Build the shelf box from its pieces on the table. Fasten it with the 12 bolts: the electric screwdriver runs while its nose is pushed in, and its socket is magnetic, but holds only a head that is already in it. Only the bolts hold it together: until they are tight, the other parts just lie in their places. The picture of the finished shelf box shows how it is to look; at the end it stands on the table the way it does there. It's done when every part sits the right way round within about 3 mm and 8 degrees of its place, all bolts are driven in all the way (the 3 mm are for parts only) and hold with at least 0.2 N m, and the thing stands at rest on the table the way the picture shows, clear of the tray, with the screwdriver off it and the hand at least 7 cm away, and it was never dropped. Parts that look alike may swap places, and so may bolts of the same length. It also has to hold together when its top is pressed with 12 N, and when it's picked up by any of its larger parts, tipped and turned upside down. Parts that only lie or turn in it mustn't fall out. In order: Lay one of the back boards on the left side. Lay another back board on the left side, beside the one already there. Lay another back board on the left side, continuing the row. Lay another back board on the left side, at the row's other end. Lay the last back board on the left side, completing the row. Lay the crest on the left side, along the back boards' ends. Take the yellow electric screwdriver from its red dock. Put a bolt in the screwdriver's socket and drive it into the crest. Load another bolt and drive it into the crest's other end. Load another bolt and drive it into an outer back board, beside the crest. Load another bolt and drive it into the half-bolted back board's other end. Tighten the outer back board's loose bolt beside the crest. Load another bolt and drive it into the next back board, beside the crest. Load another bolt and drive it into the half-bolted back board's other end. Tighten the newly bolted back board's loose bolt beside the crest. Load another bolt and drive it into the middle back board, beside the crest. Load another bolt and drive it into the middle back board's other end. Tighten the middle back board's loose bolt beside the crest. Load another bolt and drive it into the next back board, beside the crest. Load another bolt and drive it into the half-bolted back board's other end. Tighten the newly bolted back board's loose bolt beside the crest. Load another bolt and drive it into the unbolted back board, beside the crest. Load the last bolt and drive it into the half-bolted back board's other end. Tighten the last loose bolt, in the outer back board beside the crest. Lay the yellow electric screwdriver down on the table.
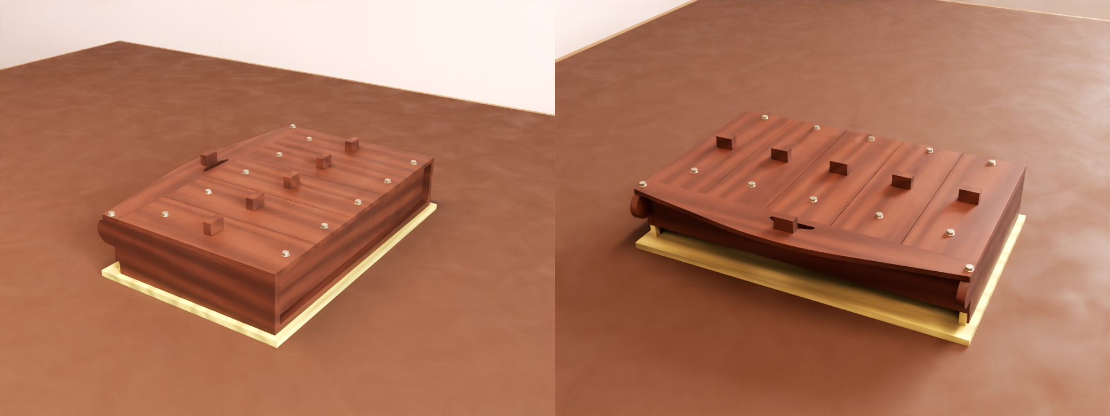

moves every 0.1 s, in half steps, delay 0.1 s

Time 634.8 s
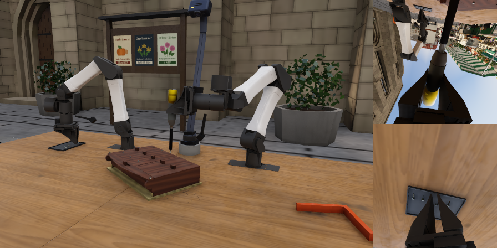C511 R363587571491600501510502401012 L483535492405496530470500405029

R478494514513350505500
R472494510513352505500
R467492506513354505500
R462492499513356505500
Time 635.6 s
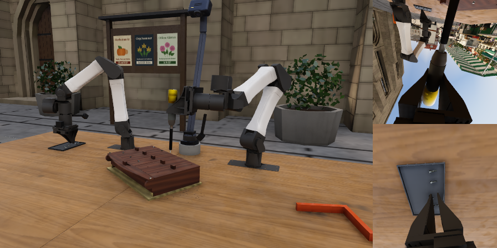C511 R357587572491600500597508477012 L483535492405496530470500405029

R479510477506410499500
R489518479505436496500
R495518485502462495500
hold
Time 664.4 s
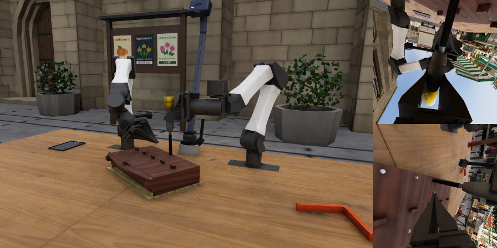C511 R474563493573559464554419477002 L481542490404502529471508405029

hold
hold
hold
hold
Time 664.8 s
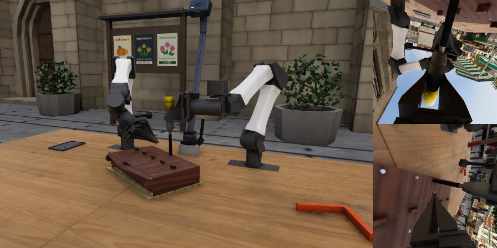C511 R474563493573559464554419477002 L481542490404502529471508405029

hold
hold
hold
hold
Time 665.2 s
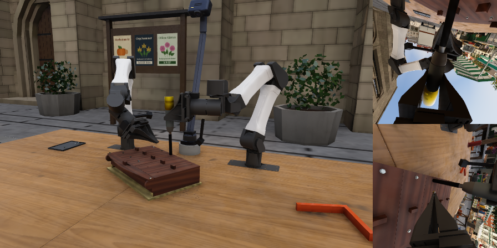C511 R474563493573559464554419477002 L481542490404502529471508405029

hold
hold
hold
hold
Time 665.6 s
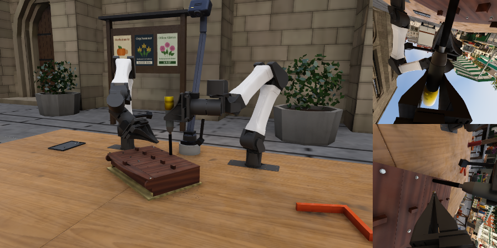C511 R474563493573559464554419477002 L481542490404502529471508405029

hold
hold
hold
hold
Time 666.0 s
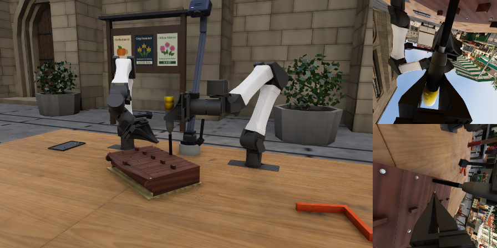C511 R474563493573559464554419477002 L481542490404502529471508405029

L529616522535500454500
L519576513524500470500
L509526505509500490500
L504492505499498503500
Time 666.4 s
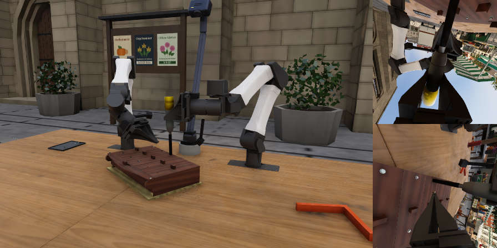C511 R474563493573559464554419477002 L481542490404502529471508405029

L502470505492496512500
L500468504490494513500
L499470503
L497454499488494516500
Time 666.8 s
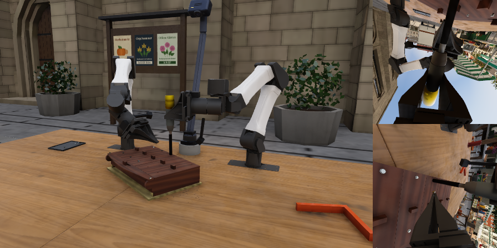C511 R474563493573559464554419477002 L482540490404500528472506404029

L494434496484496522500
L494416496480498529500
L492402497476498535500
L493394499472498536500
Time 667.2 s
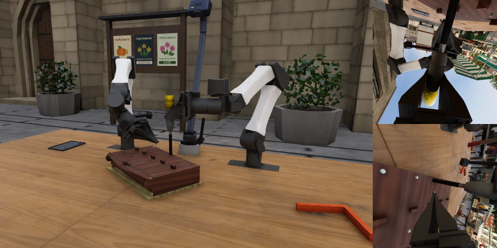C511 R475563493573559464554419477002 L481540490404500527473506404029

L493390499471498539500
L493386499
L493382499470500541500
L493378499468500542500
